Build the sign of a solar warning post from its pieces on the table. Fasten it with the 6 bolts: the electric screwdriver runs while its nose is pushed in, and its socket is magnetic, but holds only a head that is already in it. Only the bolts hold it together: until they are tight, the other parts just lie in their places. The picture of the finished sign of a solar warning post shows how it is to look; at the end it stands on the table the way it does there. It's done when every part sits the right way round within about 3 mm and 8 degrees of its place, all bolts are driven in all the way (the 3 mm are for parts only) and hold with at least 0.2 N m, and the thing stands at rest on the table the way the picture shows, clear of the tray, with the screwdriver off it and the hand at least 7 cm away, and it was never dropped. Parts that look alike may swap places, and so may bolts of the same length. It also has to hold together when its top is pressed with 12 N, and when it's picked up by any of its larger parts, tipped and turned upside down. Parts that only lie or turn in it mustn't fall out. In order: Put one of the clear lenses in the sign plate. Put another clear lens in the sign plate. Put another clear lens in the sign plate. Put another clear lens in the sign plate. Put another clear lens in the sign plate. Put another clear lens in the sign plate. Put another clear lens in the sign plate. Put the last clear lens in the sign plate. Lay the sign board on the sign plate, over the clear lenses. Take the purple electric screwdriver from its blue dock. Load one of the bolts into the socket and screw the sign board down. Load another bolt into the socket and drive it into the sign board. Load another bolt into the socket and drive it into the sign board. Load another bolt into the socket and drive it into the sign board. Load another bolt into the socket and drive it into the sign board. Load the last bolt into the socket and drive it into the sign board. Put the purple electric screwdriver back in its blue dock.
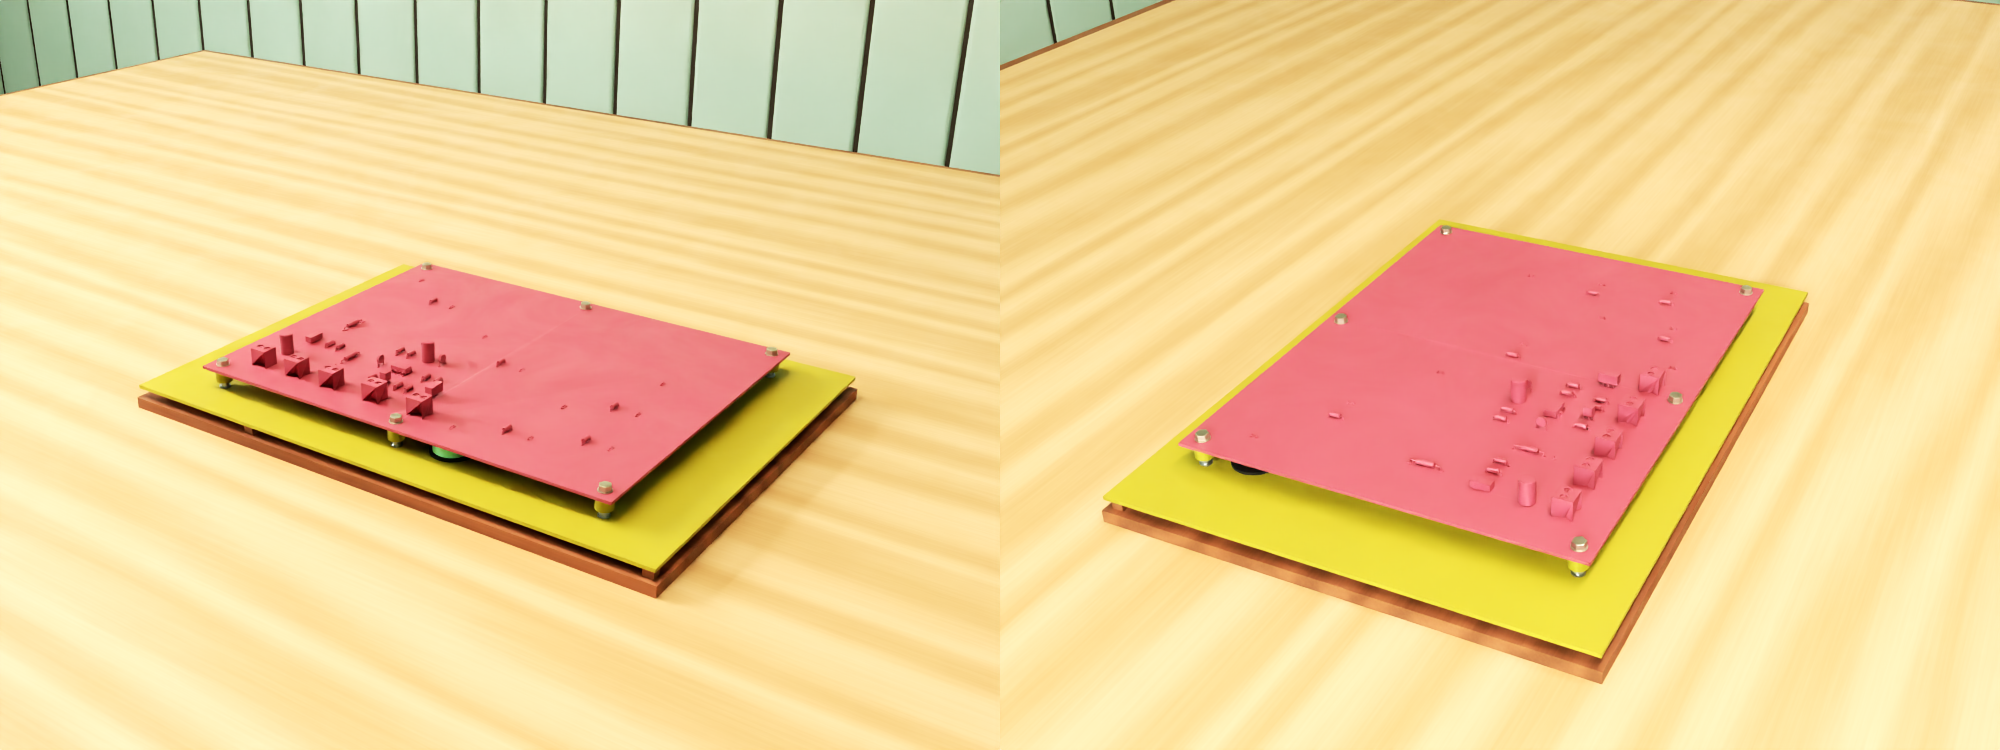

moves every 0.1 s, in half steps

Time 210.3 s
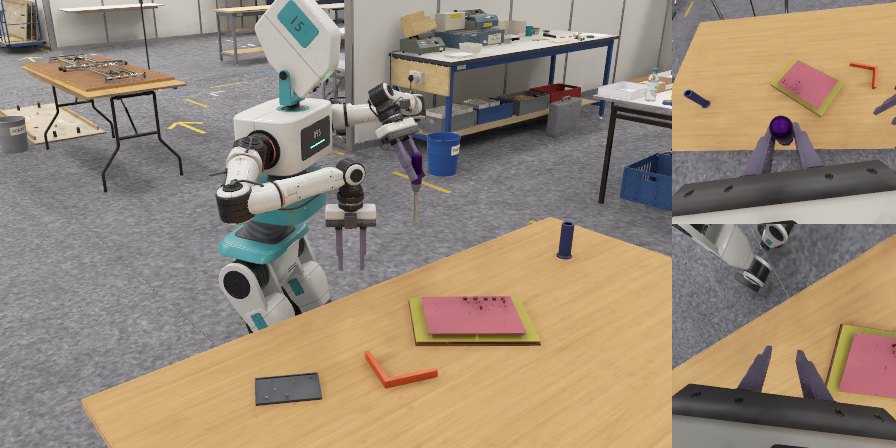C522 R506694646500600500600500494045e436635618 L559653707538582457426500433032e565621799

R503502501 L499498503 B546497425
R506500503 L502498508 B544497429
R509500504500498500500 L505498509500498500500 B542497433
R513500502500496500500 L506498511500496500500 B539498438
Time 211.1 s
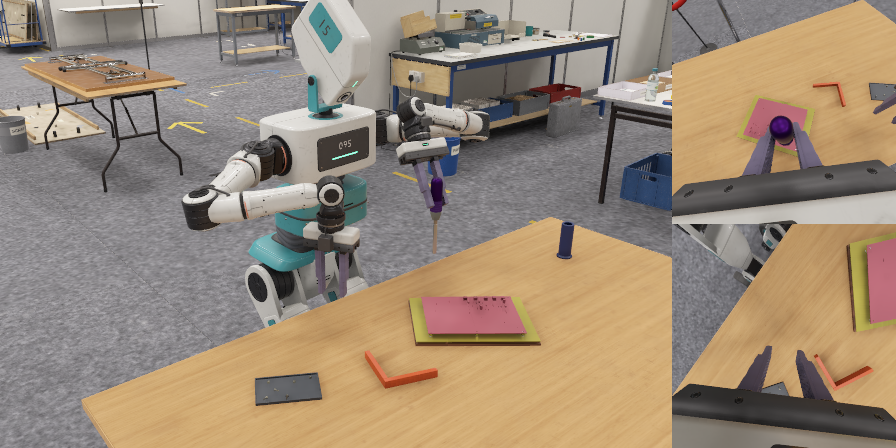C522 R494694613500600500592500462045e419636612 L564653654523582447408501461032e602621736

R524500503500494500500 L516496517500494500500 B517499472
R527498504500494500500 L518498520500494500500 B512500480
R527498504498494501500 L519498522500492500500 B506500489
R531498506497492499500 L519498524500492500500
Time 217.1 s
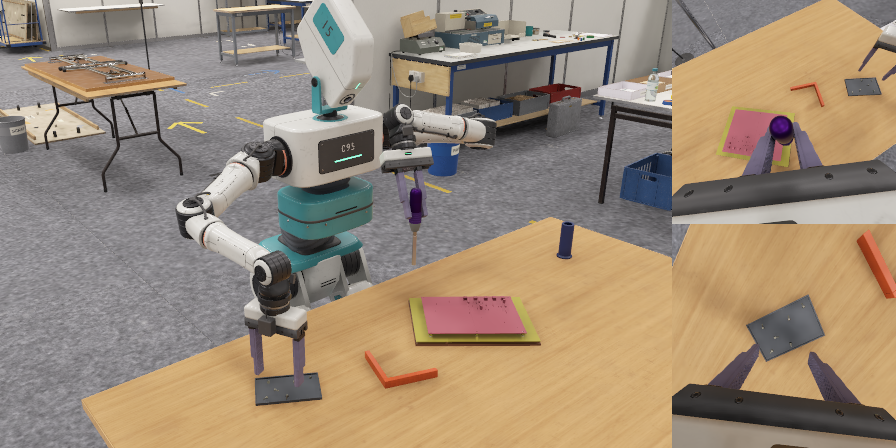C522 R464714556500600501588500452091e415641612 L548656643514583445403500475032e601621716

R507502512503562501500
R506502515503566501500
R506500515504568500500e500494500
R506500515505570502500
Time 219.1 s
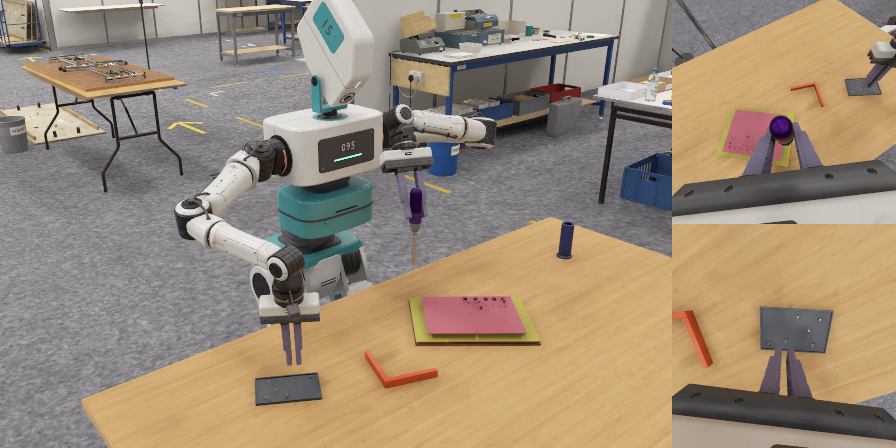C522 R471715573501599513400501502010e414642613 L548656643514583446403500475032e601620716

R500518504504524503500
hold
R501502502
hold
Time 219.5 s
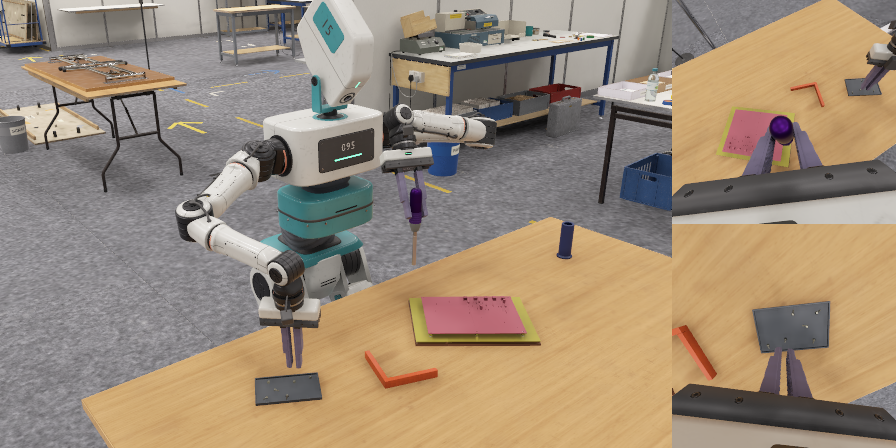C522 R472717574501599514401500512010e414643613 L548655643514583445403500475032e601620716

hold
hold
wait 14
R500506500502500499500
R499516503506496499500
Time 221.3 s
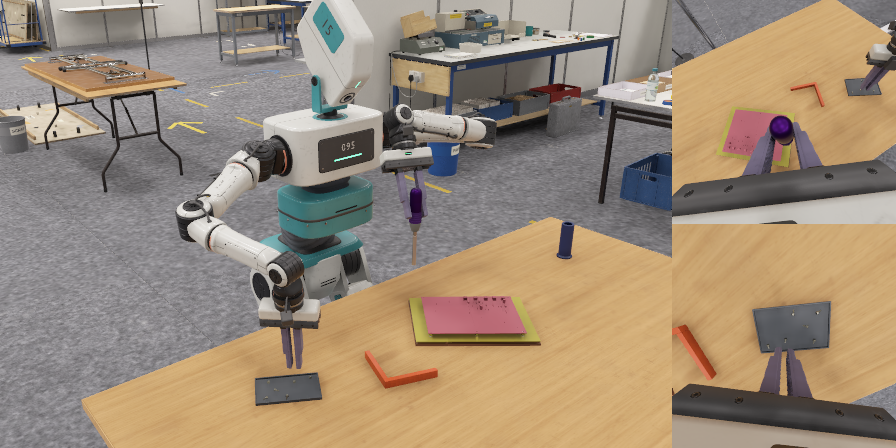C522 R472718574502599515401500512010e414643613 L548655643514583445403500475032e601620716

R497526504513492500500
R498534501515492499500
R500534500512494498500
R499528503507496501500
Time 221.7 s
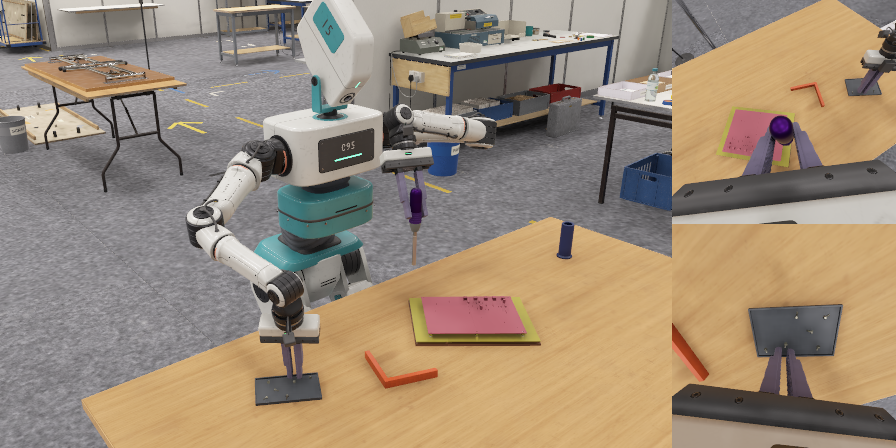C522 R471725574502597525400500506010e420646612 L548656642514583445403500475032e601620716

R498518501
R500508500
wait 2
R499504498500500500490
hold
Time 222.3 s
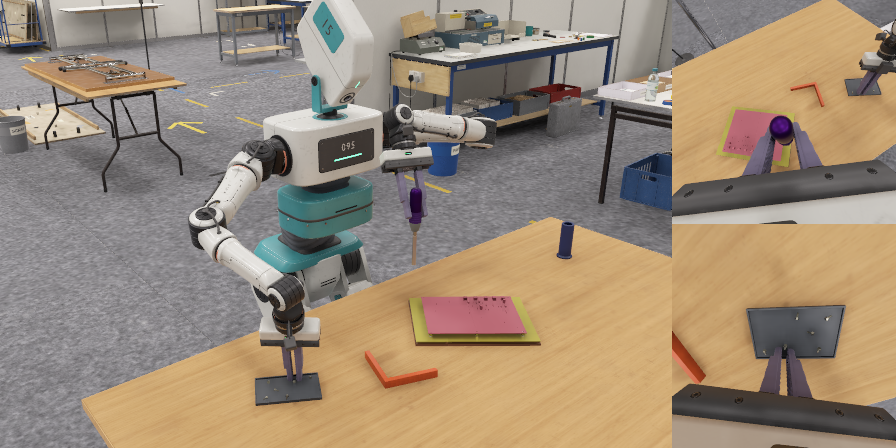C522 R471727574501597526400500506010e421647611 L548655643514583445403500475032e601620716

hold
hold
hold
hold
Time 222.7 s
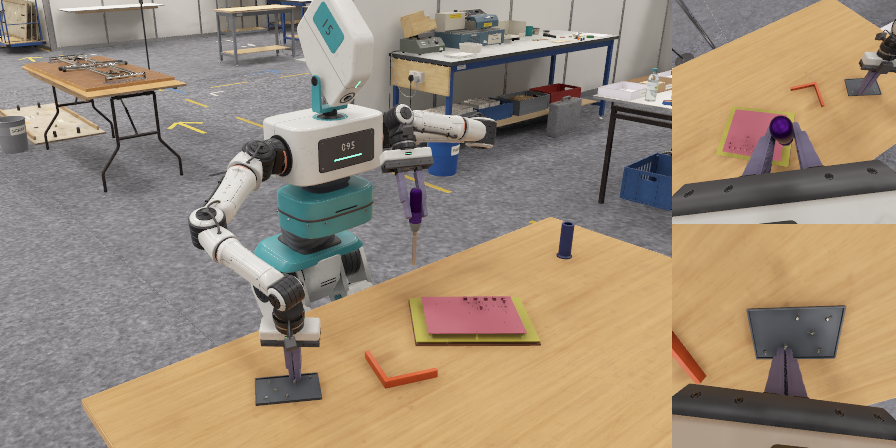C522 R471727574501597526400500506002e422647611 L548655643514583445403500475032e601620716

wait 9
R500500500
R500484500
R505464502501496497500
R523452517502480487500
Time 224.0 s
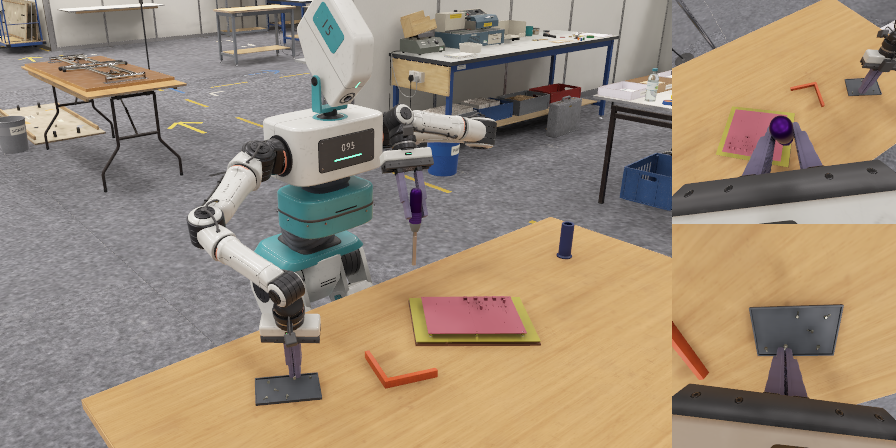C522 R472723574502597526400500504002e421646611 L548656642514583445403500475032e601620716

R539454538506466477500
R548466547506456469500
R553478549507450467500
R554482550504450466500
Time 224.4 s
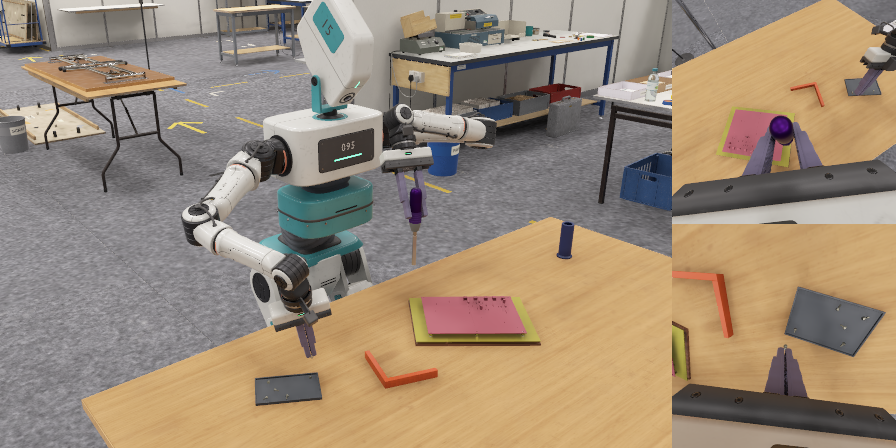C522 R482715584512594532406522473002e418645612 L548655643514583445403500475032e601620716

R552484551503452464500
R552484551502452462500
R555482552500452462500
R556480554497454461500
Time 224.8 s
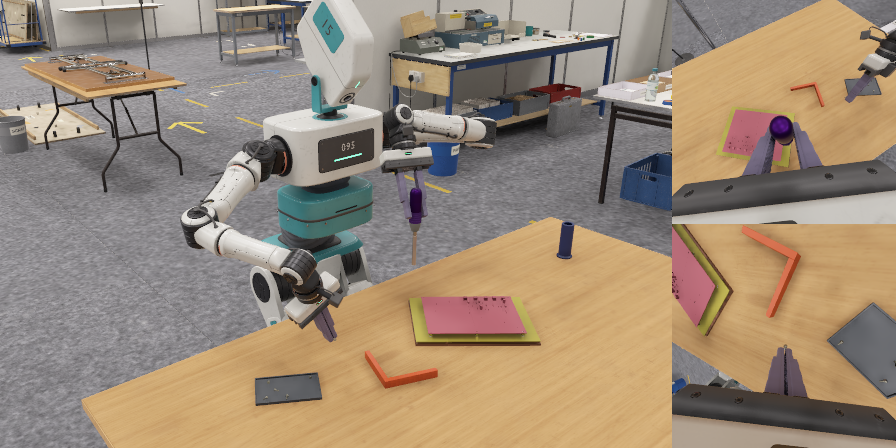C522 R494711595525588539433545441002e417647613 L548655642514583445403500475032e601620716

R554480555497456461500
R553480553496456459500
R555482552493456458500
R555482552491458457500
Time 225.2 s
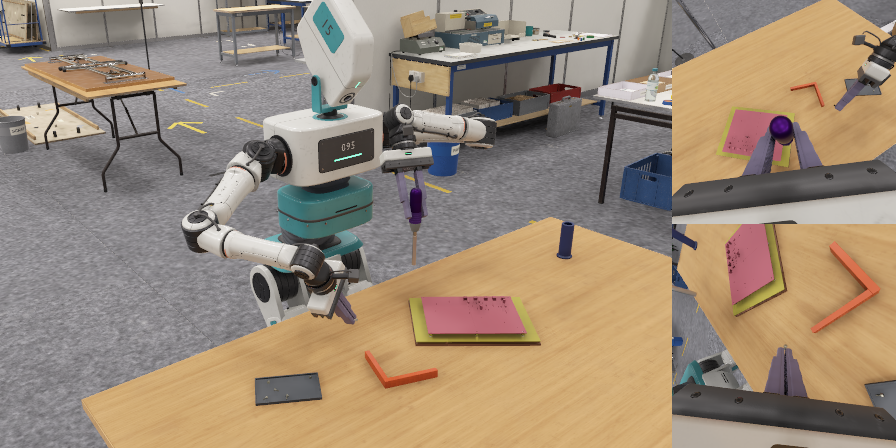C522 R506707607536581547473557422002e418650614 L548655642514583445403500475032e601620716

R553482553490460456500e499512503
R552482551487462455500
R554480550487462455500
R554478550484462454500
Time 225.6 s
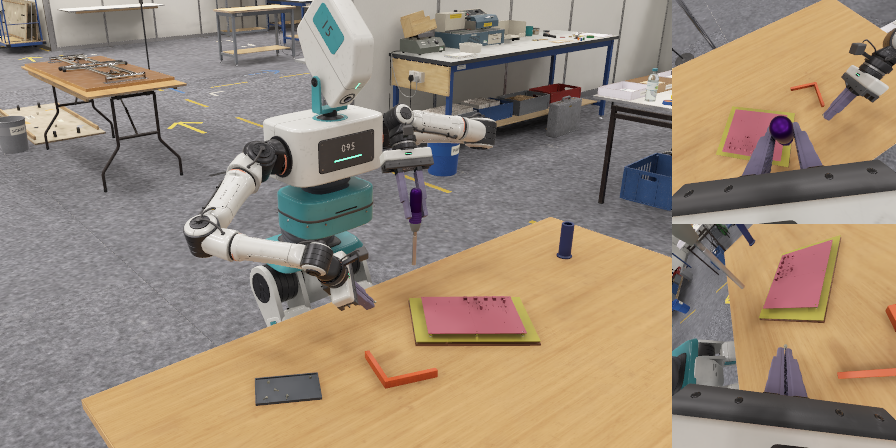C522 R519703619547571552517551416002e419654614 L548655643514583445403500475032e601621716

R554480550483464452500
R554480550483468452500
R555482552481470451500
R556484554479470452500
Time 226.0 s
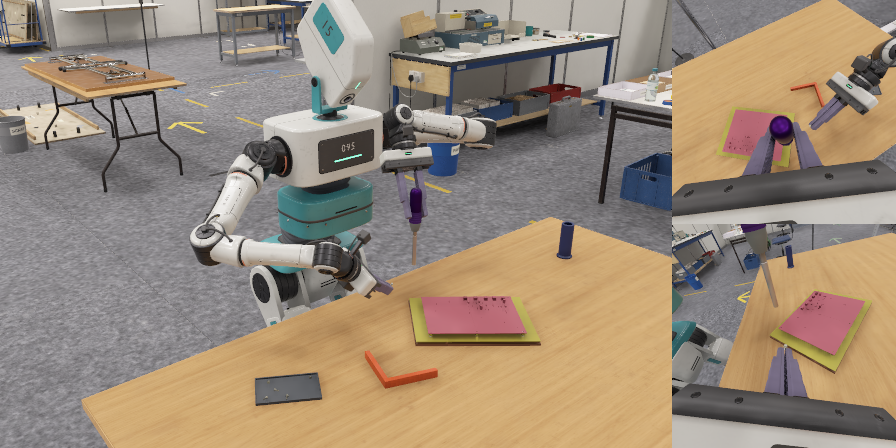C522 R531699630557559557554525420002e421660616 L548655642514583445403500475032e601621716

R556488554481472456500
R552500551487482468500
R548512542492490481500
R536518533
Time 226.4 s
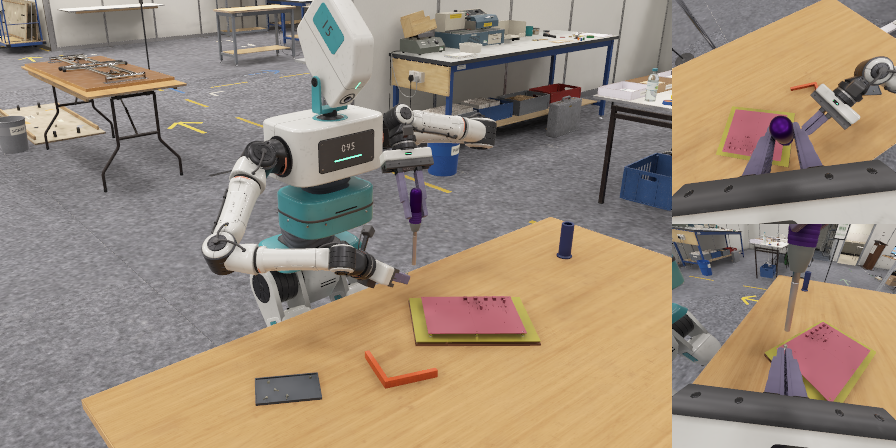C522 R543699641562551560569501428002e428667618 L548655643514583445403500475032e601621716

R524520523499500498500
R511512512
R504504503
hold
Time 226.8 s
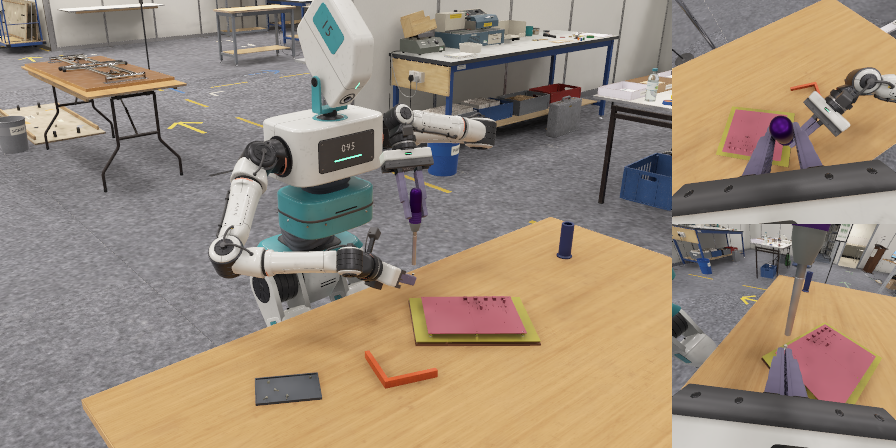C522 R546701644562550560569500428002e431669618 L548655643514583445403500475032e601621716

hold
hold
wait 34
L500500500
L497510499
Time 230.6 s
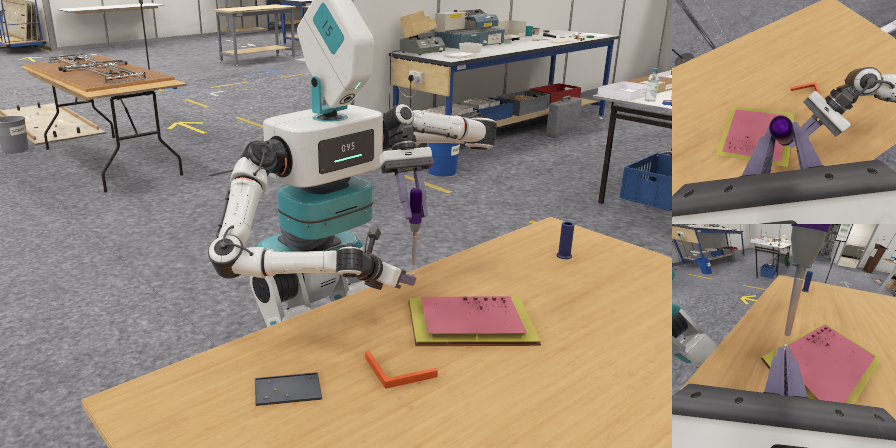C522 R546701644562550560569500428002e431669618 L548656642514583445403500475032e601621716

L497518499
L497520499
L500520500
L500516500
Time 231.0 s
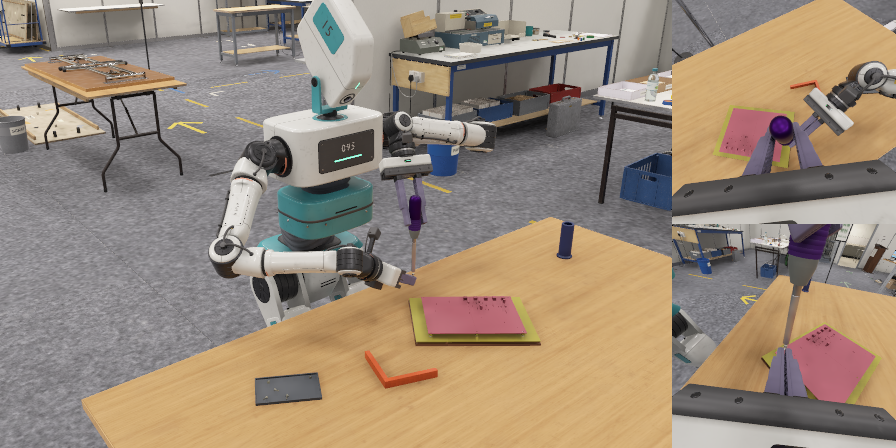C522 R546701644562550560569500428002e431669618 L548661642514583445403500475032e601623716

R500498500 L500508500
L500504500
L500504500
hold
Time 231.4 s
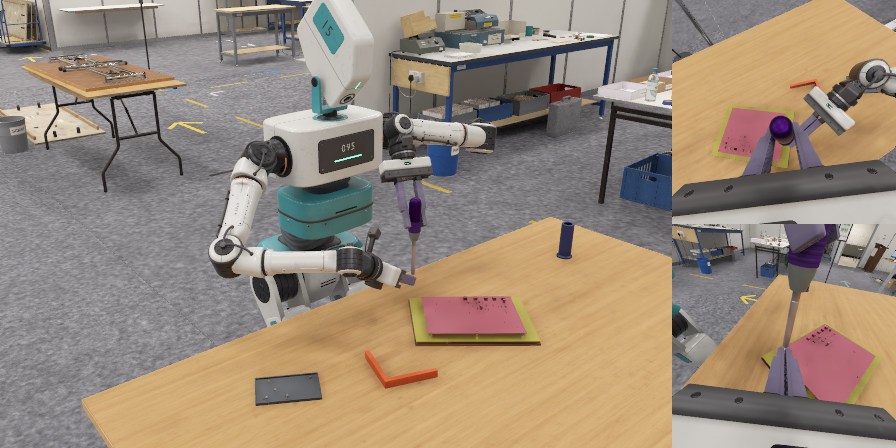C522 R546701644562551560569500428002e431669618 L548662642514583445403500475032e601624716

L502502499
hold
L501502502
L500500504
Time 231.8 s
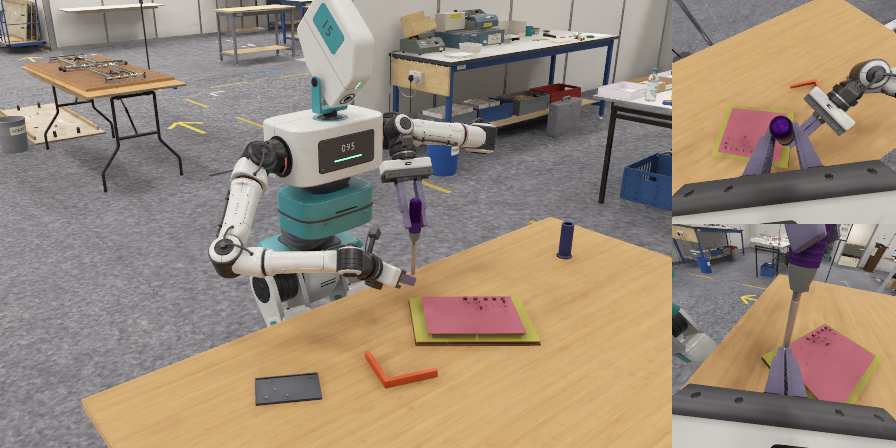C522 R546701644562551560569500428002e431669618 L548662642514582445403500475032e601624716

L497502504
L496502502
R500498500 L495502498
L496500497
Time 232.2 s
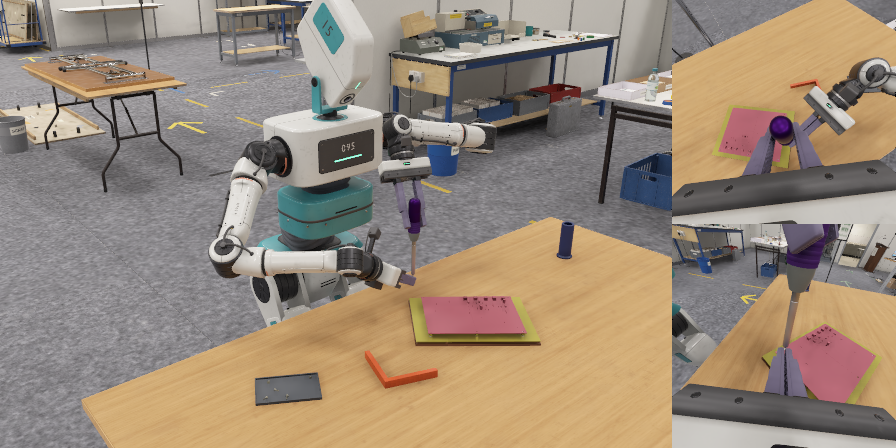C522 R546702644562551560569500428002e431669618 L547662642515583445403501475032e601624716

L498500496
L501500497
L500500500
hold
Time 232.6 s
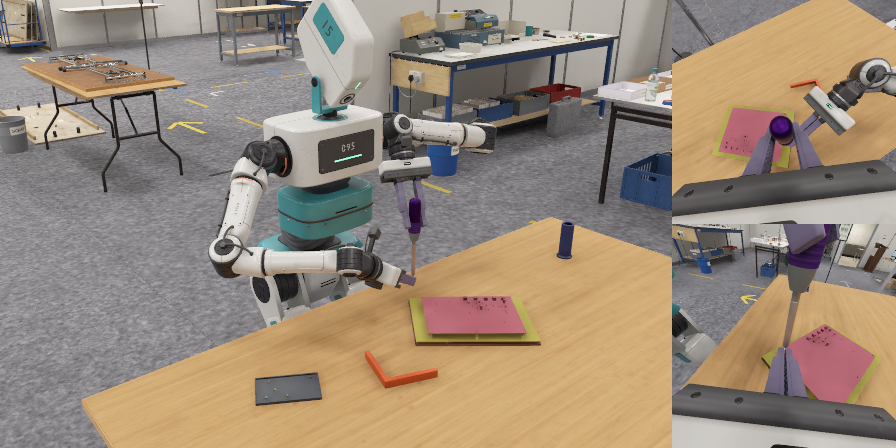C522 R546701644562551560569500428002e431669618 L548662642514583446403501475032e601624716

hold
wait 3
L502500499498484501500
L504500500498448501500e463464456
L505498502500420500500e437418441
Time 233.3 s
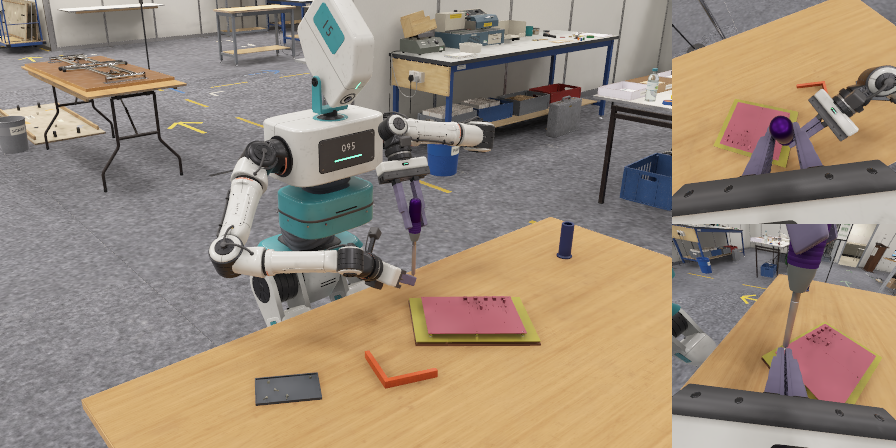C522 R547701644562551560569500428002e431669618 L548662642524583449409500458032e597620711

L505498504500410500500e419396446
L506500508498410501500e412400459
L505498509496410502500e408412468
L503496510496422502500e417432476
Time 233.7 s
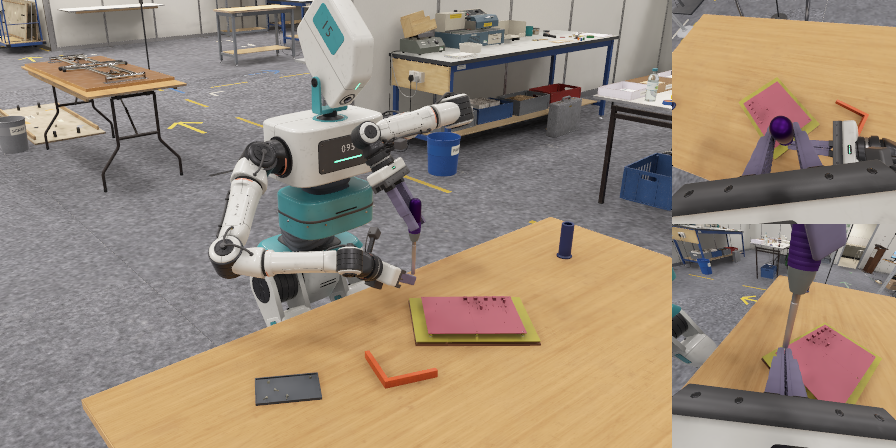C522 R546701644562550560569500428002e431669618 L550662644551583477458501409032e577599701

L501496506498448501500e441456488
R500502500500500500500 L500498500498492501500e478462510
R500502500 L497498495498550501500
L496496493498588501500
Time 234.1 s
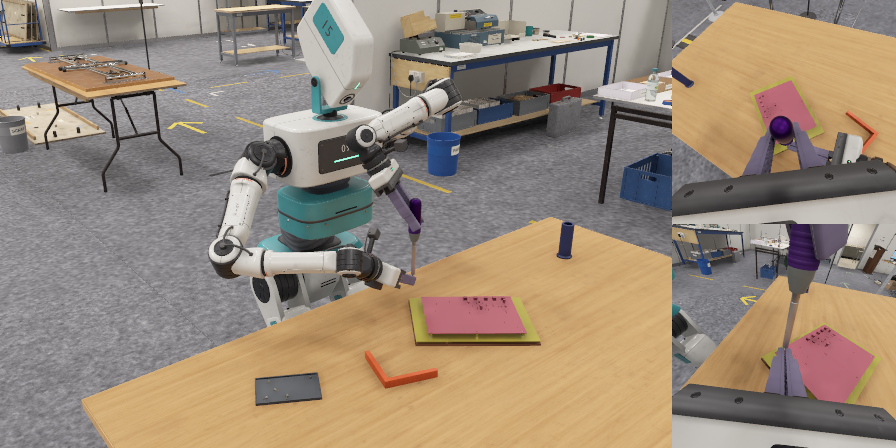C522 R546701644562550560569500428001e431669618 L550662644553582479462500407032e573590703

L495498491501598502500
L493498490503598501500
L489498492500598500500
L491496496498578501500
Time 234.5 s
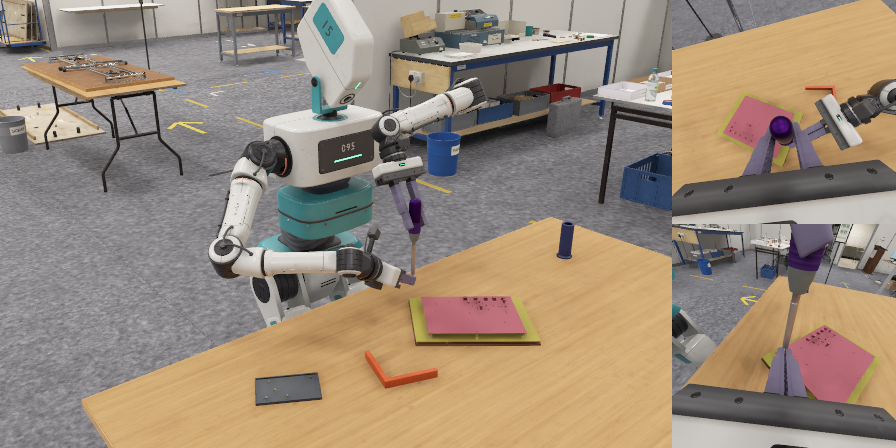C522 R546701644562550560569500428001e431669618 L548662642523583449409500460032e594595719

L496494500500540500500
hold
hold
hold
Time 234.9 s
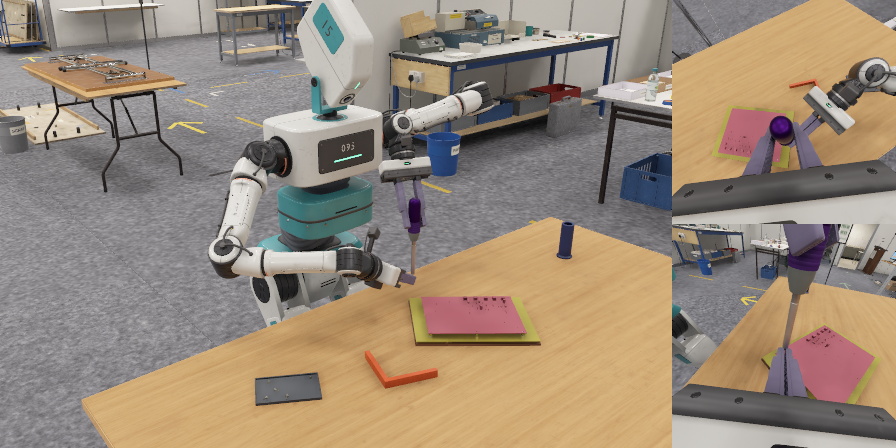C522 R546701644562550560569500428002e431669618 L547662642514583446403501476032e598597723

hold
hold
hold
L500498500
R500504500498500501514 L500500500
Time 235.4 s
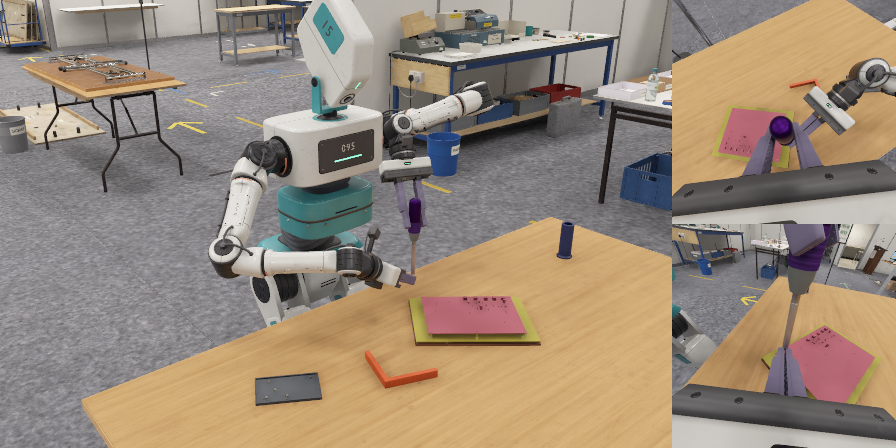C522 R546701644562550560569500428002e431669618 L548662642514583446403500476032e598597723

R500504500498500501508
L498500501
hold
hold
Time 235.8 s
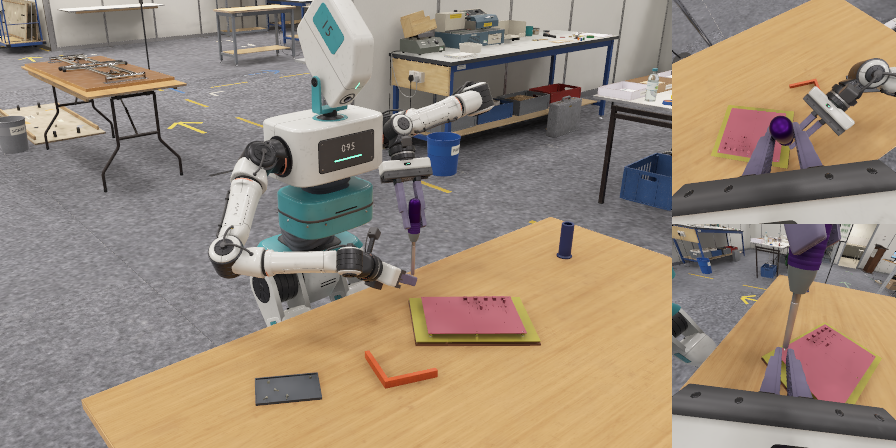C522 R546701644562551560569500428009e431669618 L547662642514583445403500476032e598598723

hold
hold
L501498502
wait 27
L500496500
L500490500
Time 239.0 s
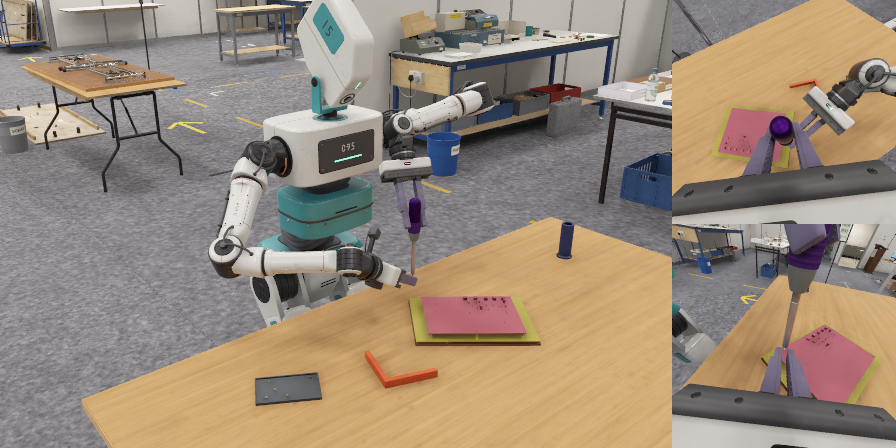C522 R547701644562551560569500428009e431669618 L548662642514583446403500476032e598597724

R495498496 L497482499
R485492485 L497478499
R478490476497500504500 L504478500
R488496470491500512500 L522492504500494500500
